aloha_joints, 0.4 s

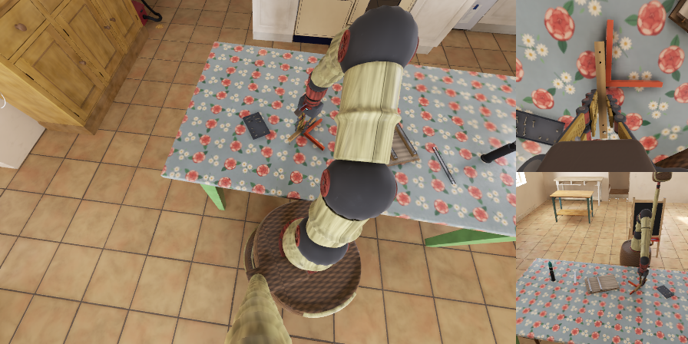R joints 25 17 34 92 4 39 36, 523 -215 822, -2 5 -100, -89 -45 -1, 16. Torso joints 155. Base. Camera 34 170 1623, 38 -13 -91, -31 -95 0
[0.431, 0.296, 0.594, 1.611, 0.064, 0.683, 0.624, 0.12, 0.155, 0.000, 0.000, 0.000]

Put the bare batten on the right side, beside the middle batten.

[0.442, 0.276, 0.583, 1.619, 0.061, 0.708, 0.599, 0.05, 0.155, 0.000, 0.000, 0.000]
